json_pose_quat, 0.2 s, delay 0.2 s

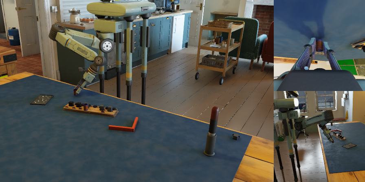R 587 57 41, 43 -43 -79, 71 70 1, 22. Base. Camera 1800 1251 707, -79 -48 -37, -53 85 2
{"arm": {"position": [0.587, 0.057, 0.041], "rotation": [0.298, 0.366, 0.873, -0.120], "gripper": 0.022}, "base": [0.000, 0.000, 0.000]}

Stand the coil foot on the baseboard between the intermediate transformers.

{"arm": {"position": [0.587, 0.057, 0.034], "rotation": [0.296, 0.365, 0.874, -0.124], "gripper": 0.013}}
